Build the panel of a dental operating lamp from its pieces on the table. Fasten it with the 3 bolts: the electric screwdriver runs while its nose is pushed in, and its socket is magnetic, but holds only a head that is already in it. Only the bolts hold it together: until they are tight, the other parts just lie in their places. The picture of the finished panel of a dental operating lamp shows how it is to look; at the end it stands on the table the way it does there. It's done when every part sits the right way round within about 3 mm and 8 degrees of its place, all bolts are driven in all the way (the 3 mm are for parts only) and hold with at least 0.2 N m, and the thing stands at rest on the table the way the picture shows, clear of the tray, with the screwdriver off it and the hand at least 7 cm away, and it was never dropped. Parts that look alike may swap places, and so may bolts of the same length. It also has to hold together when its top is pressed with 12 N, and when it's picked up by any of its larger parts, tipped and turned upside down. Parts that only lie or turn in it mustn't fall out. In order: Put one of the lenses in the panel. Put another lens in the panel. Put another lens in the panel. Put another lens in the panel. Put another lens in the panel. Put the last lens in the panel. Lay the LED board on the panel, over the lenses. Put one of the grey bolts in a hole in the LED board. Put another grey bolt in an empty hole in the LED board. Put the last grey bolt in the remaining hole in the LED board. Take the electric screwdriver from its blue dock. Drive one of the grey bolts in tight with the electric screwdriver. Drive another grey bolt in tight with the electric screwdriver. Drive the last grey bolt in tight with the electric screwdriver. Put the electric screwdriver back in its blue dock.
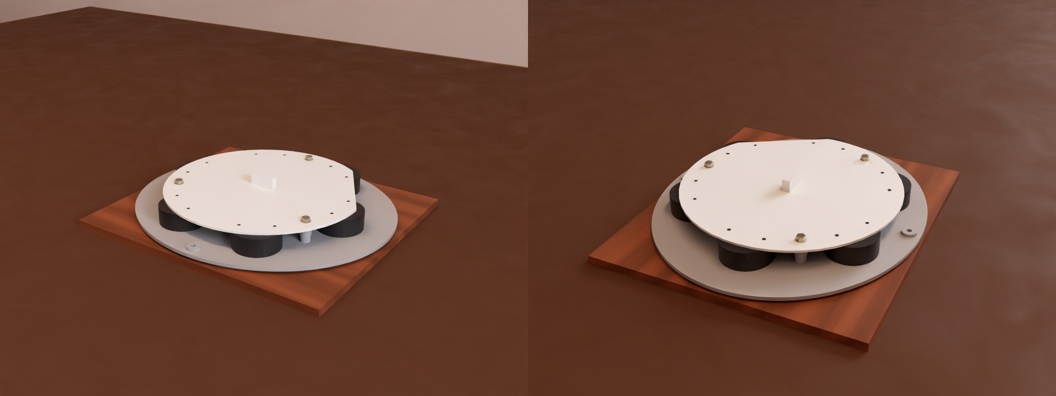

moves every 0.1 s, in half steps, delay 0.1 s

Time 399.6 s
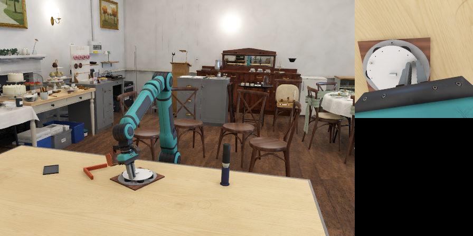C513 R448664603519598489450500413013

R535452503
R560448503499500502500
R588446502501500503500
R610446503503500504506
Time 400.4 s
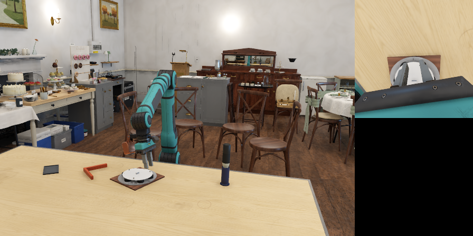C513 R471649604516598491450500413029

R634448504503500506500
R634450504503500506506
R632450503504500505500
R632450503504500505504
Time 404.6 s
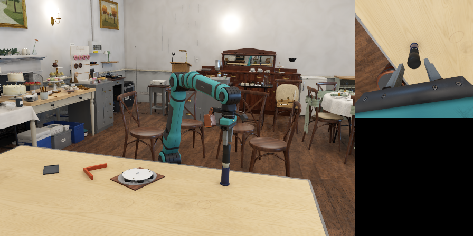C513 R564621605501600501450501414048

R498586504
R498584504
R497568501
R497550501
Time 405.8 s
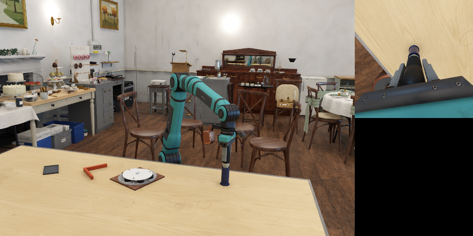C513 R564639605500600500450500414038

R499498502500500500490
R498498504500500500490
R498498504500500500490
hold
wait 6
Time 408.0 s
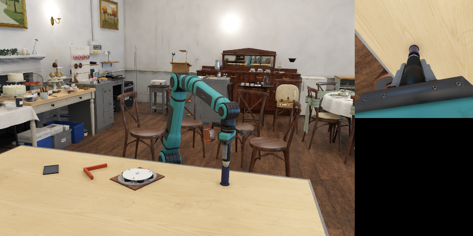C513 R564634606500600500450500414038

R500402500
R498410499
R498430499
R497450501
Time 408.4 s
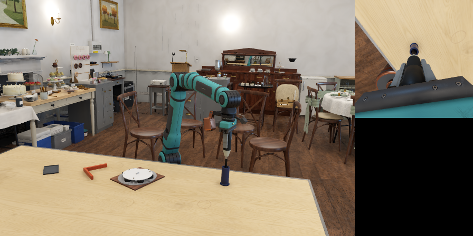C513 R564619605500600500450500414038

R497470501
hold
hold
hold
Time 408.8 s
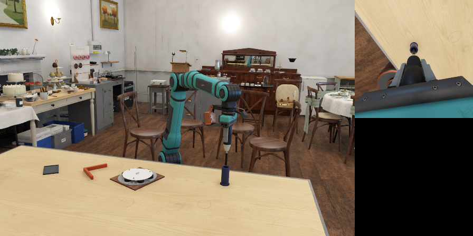C513 R564615605500600500450500414038

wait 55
R496494503
R488494505
R476496507
R450500512
R427502517
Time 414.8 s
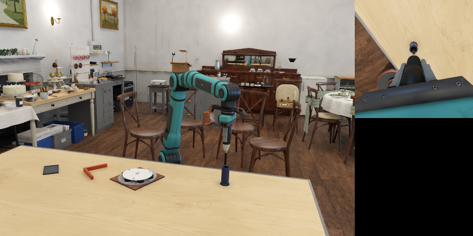C513 R562615606500600500450500414038

R398506524
R378508527
R366510530
R360510531
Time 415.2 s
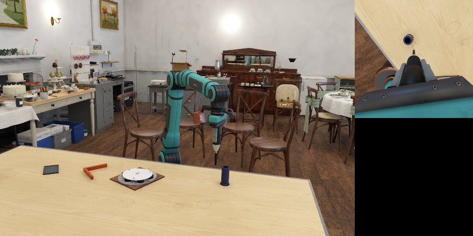C513 R546617609501600500450500414038

R360510531
R359510533
R359510533
R359510533
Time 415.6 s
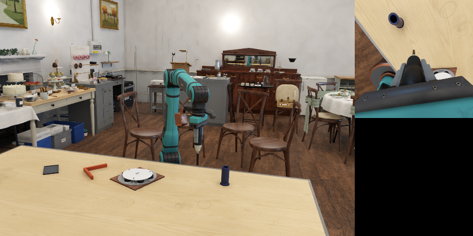C513 R523619614501600500450501414038

R359510533
R359510533
R359510533
R359510533
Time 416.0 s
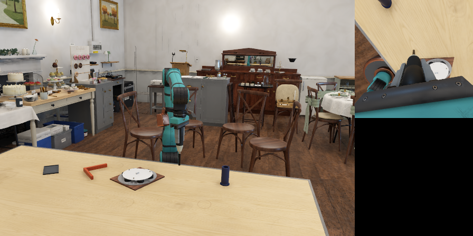C513 R500621619501600500450501414038

R362514532
R366516530
R381518527
R400518521
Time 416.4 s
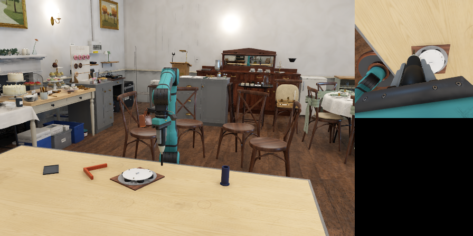C513 R478625623501600500450500414038

R431518515
R456516510
R478510506
hold
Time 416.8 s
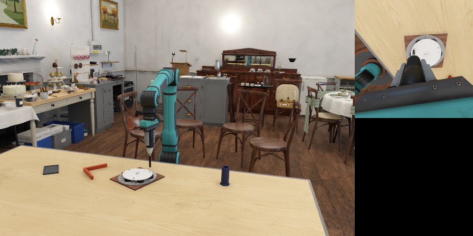C513 R466628626501600500450500414038

R499498502
hold
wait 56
R502496501
R509502496
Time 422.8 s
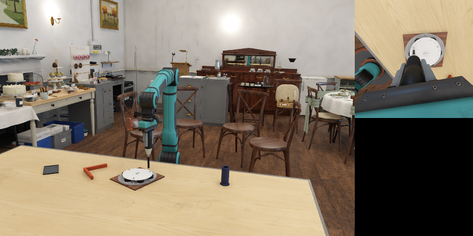C513 R466629626500600500450500414038

R515508490
R515512490
R510512494
R505510498
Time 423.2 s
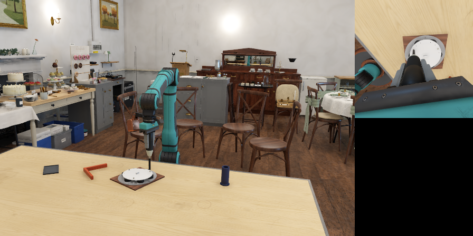C513 R468631624500600500450500414038

R502506501
R501504503
R501502503
hold
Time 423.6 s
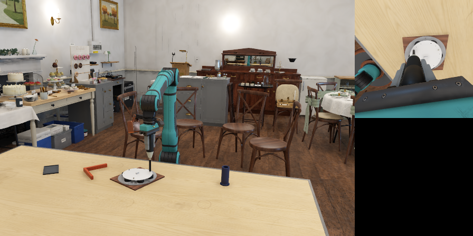C513 R468632624501600500450500414038

R500500504
hold
R500500504
R500500504
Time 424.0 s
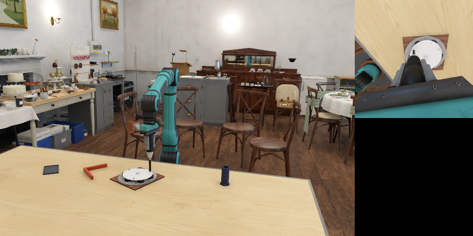C513 R468632624500600500450500414038

R500500504
R502498505
R502498505
R502498505
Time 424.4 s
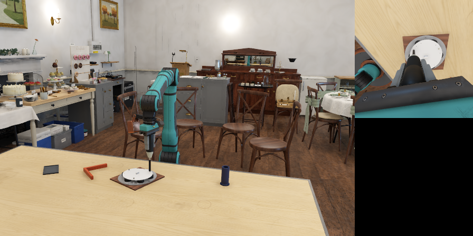C513 R468633625500600500450500414038

R500498504
hold
R499498502
R500498500
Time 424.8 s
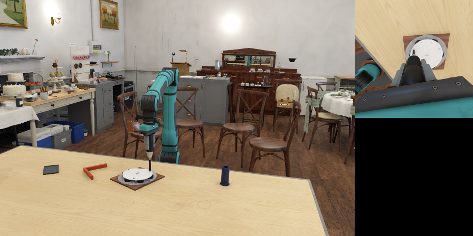C513 R468633625501600500450500414038

R501498498
R503498499
R504498502
hold
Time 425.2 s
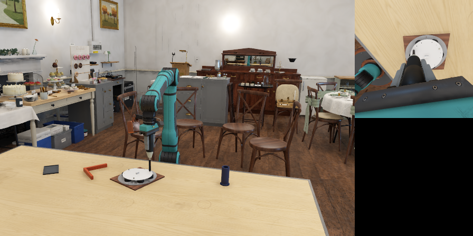C513 R468633625500600501450501414038

R501500503
hold
hold
R500500500
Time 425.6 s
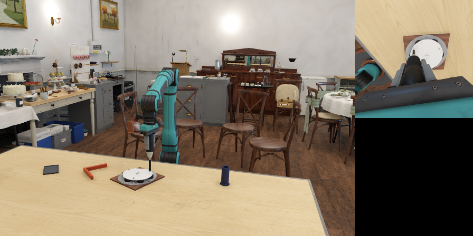C513 R468633625500600500450501414038

hold
hold
hold
hold
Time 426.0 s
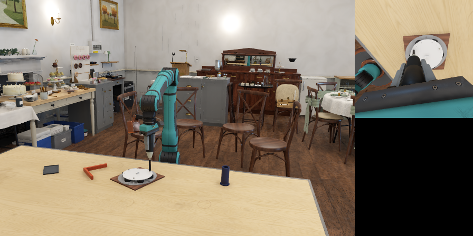C513 R468633625500600501450501414038

hold
hold
hold
hold
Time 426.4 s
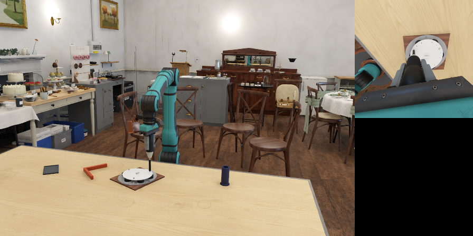C513 R468633625500600501450501414038

hold
hold
hold
hold
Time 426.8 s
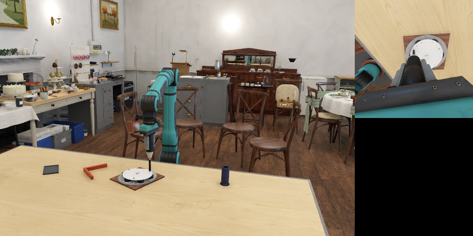C513 R468633625500600501450501414038

hold
hold
hold
hold
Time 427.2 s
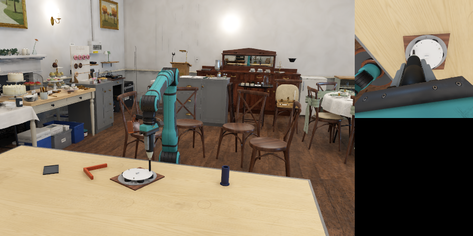C513 R468633625500600501450501414038

hold
hold
hold
hold
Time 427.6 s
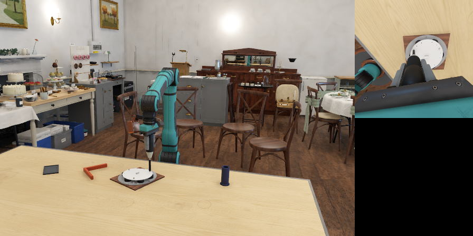C513 R468633625500600501450501414038

hold
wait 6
R500502500
R501502498
R504504497
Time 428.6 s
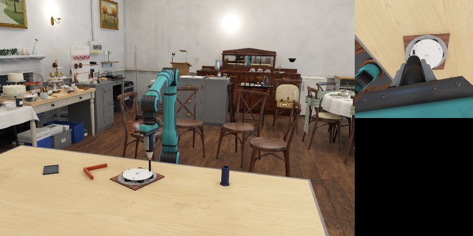C513 R468633625501600501450501414038

R503504499
hold
R501504503
R499504502
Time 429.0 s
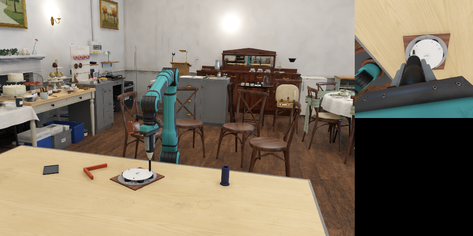C513 R468633625500600501450501414038

R498506499
R499506497
R502508496
R503508499
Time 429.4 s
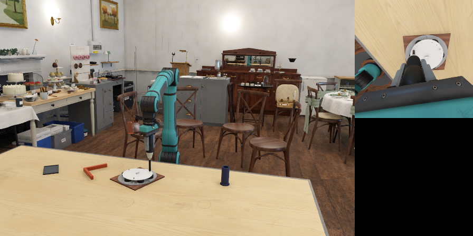C513 R468634625501600501450502414038

R504510500
R502510501
R502512501
R500512500
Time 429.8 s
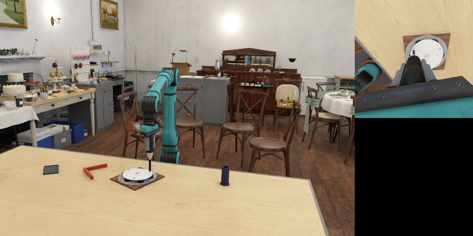C513 R468634625500600501450501414038

R500514500
hold
hold
hold
R502496501498500499500
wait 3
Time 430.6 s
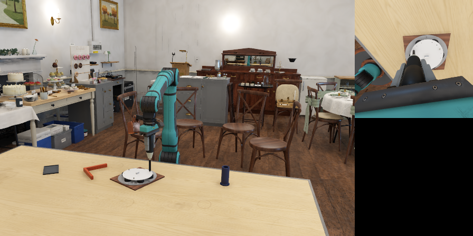C513 R468633625500600502450501414038

hold
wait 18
R500500500
R500494500
R500486500
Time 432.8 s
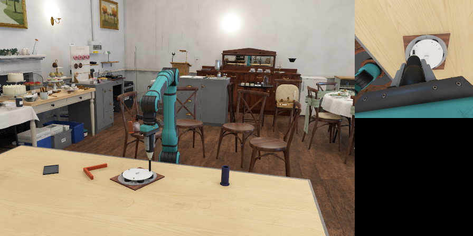C513 R468633625500600501450501414038

R500478500
R498472504
R496472507
R493480508
